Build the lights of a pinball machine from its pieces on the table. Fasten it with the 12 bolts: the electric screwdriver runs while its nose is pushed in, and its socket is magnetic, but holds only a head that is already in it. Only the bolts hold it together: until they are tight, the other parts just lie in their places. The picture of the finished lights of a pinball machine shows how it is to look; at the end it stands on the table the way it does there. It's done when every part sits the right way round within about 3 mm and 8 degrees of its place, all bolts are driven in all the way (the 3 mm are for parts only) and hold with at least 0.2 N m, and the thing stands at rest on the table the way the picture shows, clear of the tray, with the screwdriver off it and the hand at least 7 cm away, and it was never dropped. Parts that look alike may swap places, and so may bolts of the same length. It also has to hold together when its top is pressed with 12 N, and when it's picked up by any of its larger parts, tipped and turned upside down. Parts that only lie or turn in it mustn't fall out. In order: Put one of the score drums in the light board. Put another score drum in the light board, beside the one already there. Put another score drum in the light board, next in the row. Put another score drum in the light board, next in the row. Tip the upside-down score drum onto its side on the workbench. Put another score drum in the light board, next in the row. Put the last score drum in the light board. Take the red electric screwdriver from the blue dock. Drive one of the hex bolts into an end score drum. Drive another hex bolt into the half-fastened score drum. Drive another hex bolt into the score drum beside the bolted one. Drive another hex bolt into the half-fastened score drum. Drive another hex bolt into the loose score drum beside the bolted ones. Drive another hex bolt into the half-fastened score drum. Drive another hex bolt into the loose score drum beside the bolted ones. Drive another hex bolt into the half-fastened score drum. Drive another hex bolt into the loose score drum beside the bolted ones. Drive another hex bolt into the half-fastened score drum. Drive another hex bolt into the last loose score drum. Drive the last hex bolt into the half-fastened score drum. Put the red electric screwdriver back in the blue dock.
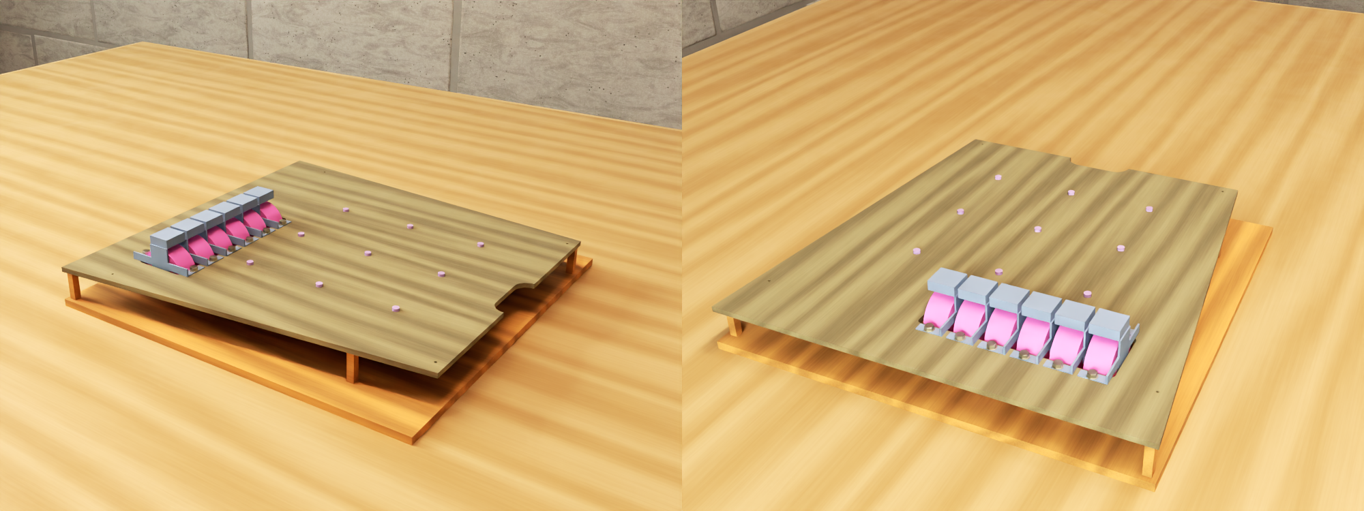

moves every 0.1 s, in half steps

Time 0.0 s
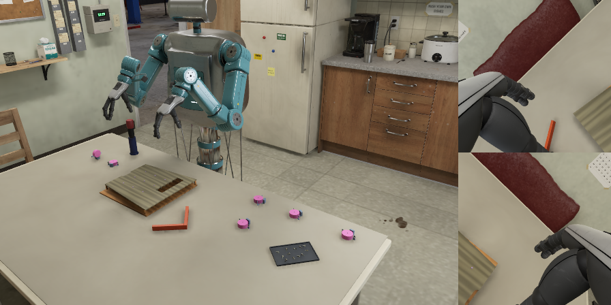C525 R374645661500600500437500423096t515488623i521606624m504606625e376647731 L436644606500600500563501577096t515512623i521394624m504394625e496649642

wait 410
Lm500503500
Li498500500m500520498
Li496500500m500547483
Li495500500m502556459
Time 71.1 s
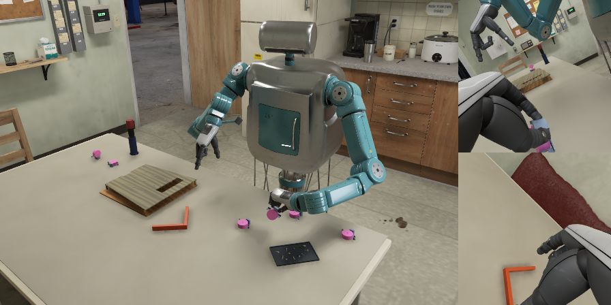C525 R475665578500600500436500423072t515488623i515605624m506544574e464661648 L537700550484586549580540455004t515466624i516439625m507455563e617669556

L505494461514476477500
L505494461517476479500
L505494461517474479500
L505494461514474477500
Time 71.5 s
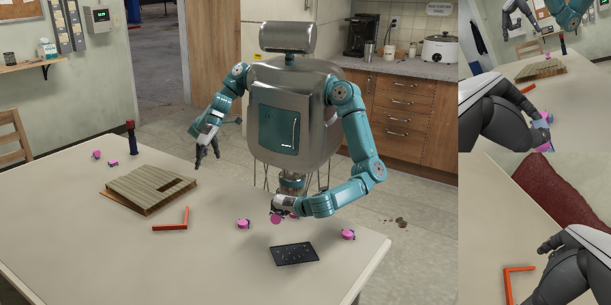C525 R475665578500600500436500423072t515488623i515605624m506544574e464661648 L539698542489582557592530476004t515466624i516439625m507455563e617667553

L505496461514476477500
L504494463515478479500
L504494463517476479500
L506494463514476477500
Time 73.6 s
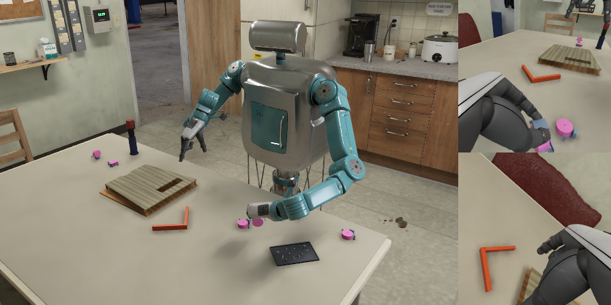C525 R456665598500600500426500433072t515488623i515605624m506544574e457661665 L514696537502571571600500497004t515466624i516439625m507455563e595661546

B505469433
B504469435
B503472440
B503477450
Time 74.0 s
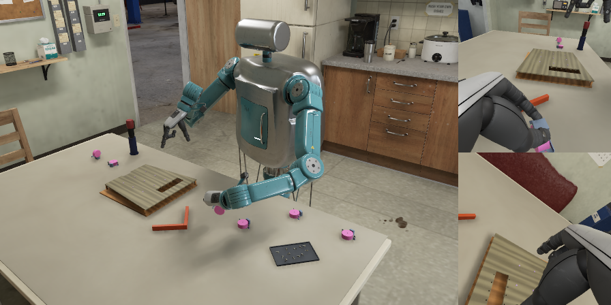C525 R437665628500600500414500449072t515488623i515605624m506544574e450661694 L482696557516571569597500477004t515466624i516439625m507455563e562661550

B503483462
B502490478
B501496490
B503495488
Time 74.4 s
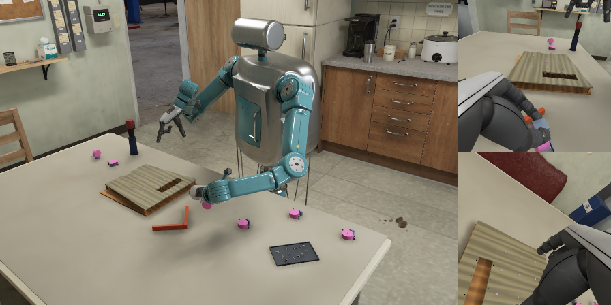C525 R432665638500600500411500454072t515488623i515605624m506544574e449661706 L473696564520571568596500471004t515466624i516439625m507455563e549661554

B507489473
B511482456
B514476444
B515473437
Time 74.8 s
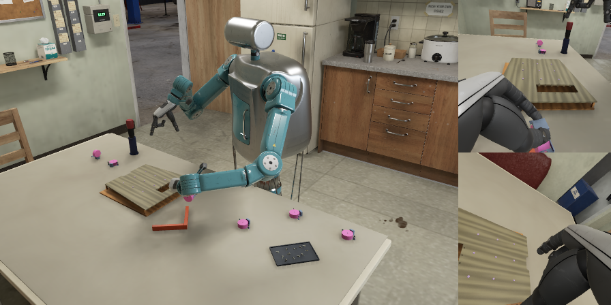C525 R420665660500600500405500467072t515488623i515605624m506544574e448661722 L450696581529571564591500458004t515466624i516439625m507455563e528661559

B516472433
B515473435
B514475441
B512479451
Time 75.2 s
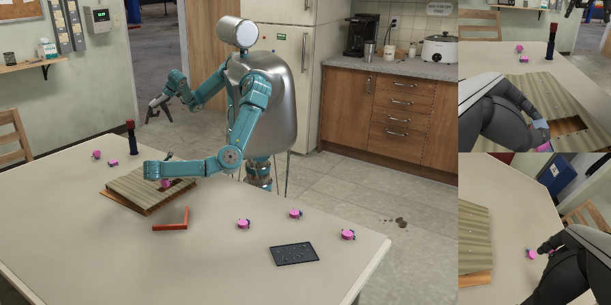C525 R410665692500600500401500486072t515488623i515605624m506544574e449661749 L424696609541571557581500441004t515466624i516439625m507455563e496661572

B509486465
B504493482
hold
hold
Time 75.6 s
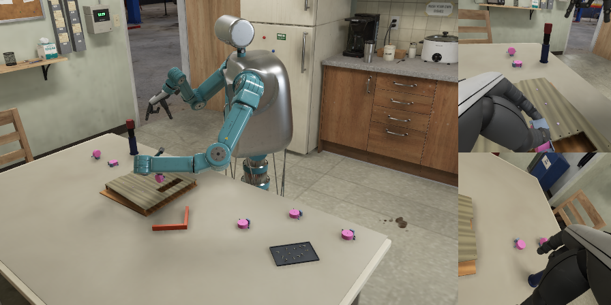C525 R409665700500600500400500491072t515488623i515605624m506544574e450661758 L419696617544571555578500438004t515466624i516439625m507455563e485661579

hold
hold
hold
hold
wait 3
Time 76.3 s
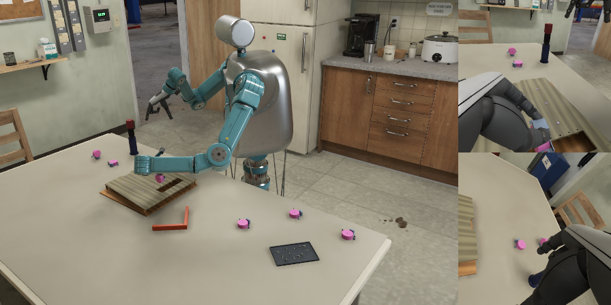C525 R408665700500600500400500491072t515488623i515605624m506544574e450661757 L419696617544571555578500438004t515466624i516439625m507455563e485661578

hold
hold
hold
Lt502487496
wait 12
L502506498500498502500t501490497i501509497
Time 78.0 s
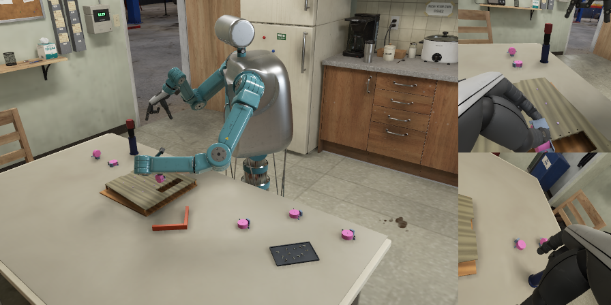C525 R408665700500600500400500491072t515488623i515605624m506544574e450661757 L419696617544571555578500438004t515466624i516439625m507455563e485661578

L503518493499494506500t501491498i501508498
L505528493497492509500t501493498i501507498
L503536495i501506498
L502534498t501494498
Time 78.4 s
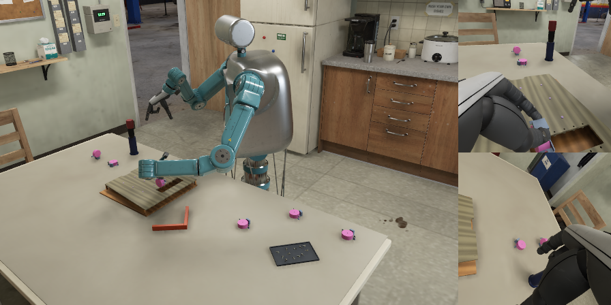C525 R409665700500600500400500491072t515488623i515605624m506544574e450661757 L419701615538573556581503441004t515466624i515439625m507455563e489663578

Li501506498m500500501
Lt501495499i501505499
L500500500m500500502
hold
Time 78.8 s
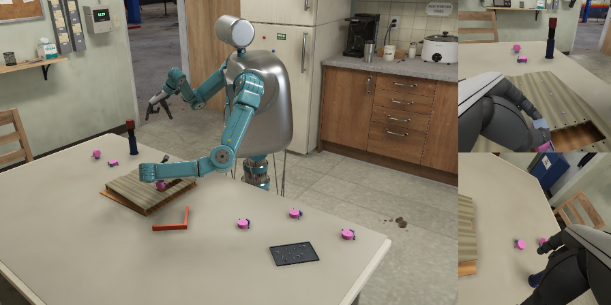C525 R409665700500600500400500491072t515488623i515605624m506544574e450661757 L419704615538573556581503441005t515467624i516438625m507455564e489664579

hold
hold
Lm500500501
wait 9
L500504500
L500508500
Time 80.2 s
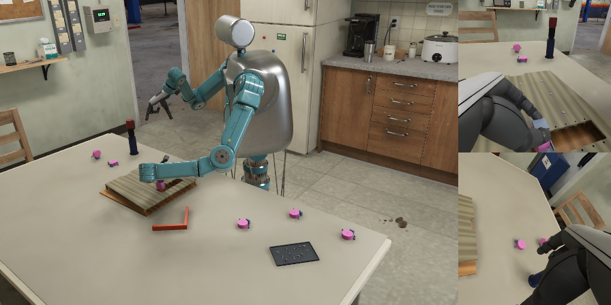C525 R408665700500600500400500491072t515488623i515605624m506544574e450661757 L419704615538573556581503441005t515467624i516438625m507455565e489664579

L500512500
L500512500498500500500
L500510502
L500510502
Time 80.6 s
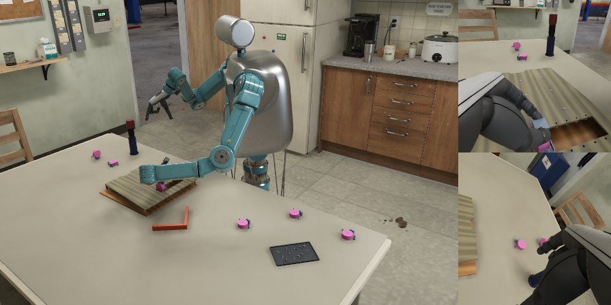C525 R408665700500600500400500491072t515488623i515605624m506544574e450661757 L419706616538574556581503441005t515467624i516438625m507455565e488664580

L500512500
L500512498
L500512498
L498512500
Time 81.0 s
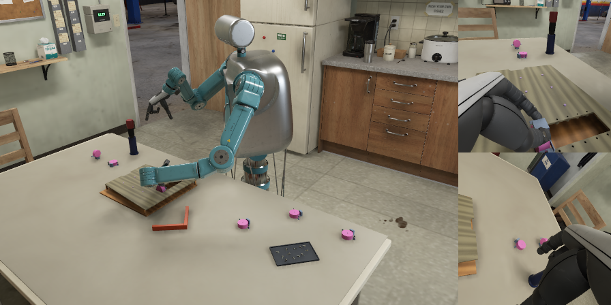C525 R408665700500600500400500491072t515488623i515605624m506544574e450661757 L419709615538574556581503441005t515467624i516438625m507455565e488665581

L498512500
L500508500
hold
hold
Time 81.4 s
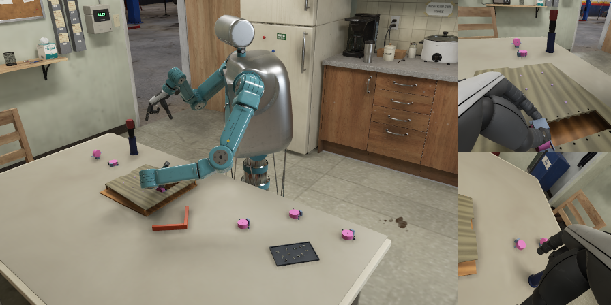C525 R408665700500600500400500491072t515488623i515605624m506544574e450661757 L419711616538574556581503441005t515467624i516438625m507455565e487665581

hold
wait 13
L500502500500500502500
L500504500
L500504500
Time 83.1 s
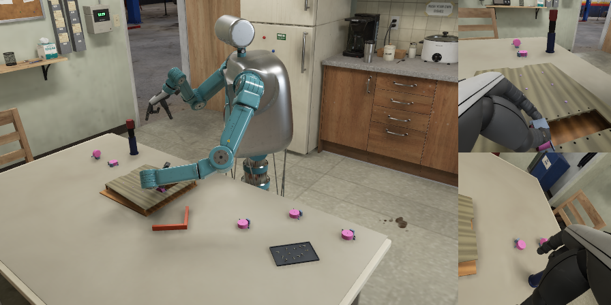C525 R408665700500600500400500491072t515488623i515605624m506544574e450661757 L419711615538574556581504441005t515467624i516438625m507455565e488665581

L498504500
L498504500
hold
Li500504499
hold
hold
hold
Lt500496499
hold
Lt499496499
hold
hold
hold
Lt500496499
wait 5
Lt500498499i501503499
Lt500499500i500501500
L500502500t500501500i500499500
Lt500502500i500498500
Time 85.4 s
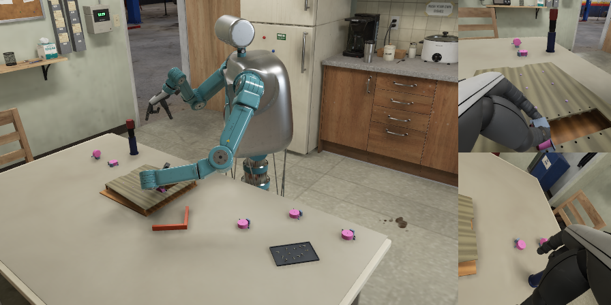C525 R408665700500600500400500491072t515488623i515605624m506544574e450661757 L419712615538574556581503441003t516465624i516440625m507455566e487665582

Lt500502500i500498500
Lt500503500i500497500
Lt500507500i500494500m500501502
Lm500501505
Li499496500m500500506
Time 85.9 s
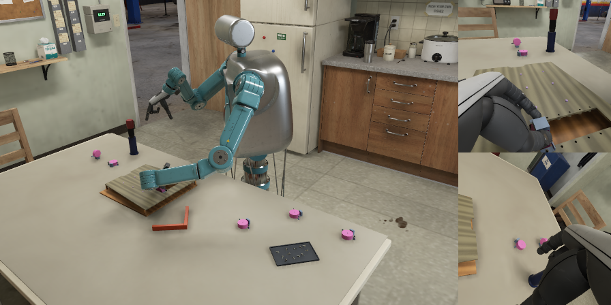C525 R408665700500600500400500491072t515488623i515605624m506544574e450661757 L419712615538574556581503441011t516471624i516434625m507456568e487665582

Lt499503500m500500506
hold
Lt500501500
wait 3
Lm499500501
hold
hold
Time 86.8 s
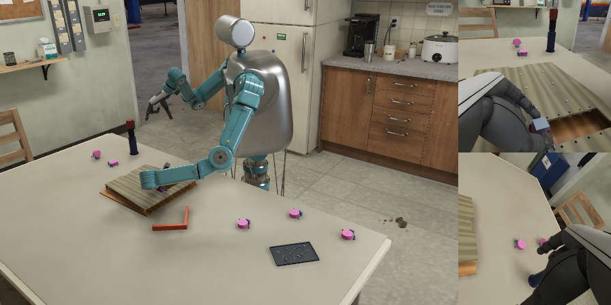C525 R408665700500600500400500491072t515488623i515605624m506544574e450661757 L419712615538574556581503441014t515474624i515433625m506456574e487665582

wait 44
R500500502 L500498498
R497500509499500504500 L497486494
R493500519500500510500 L494472491t500504500i500496500
R491498530499500516500 L494458491
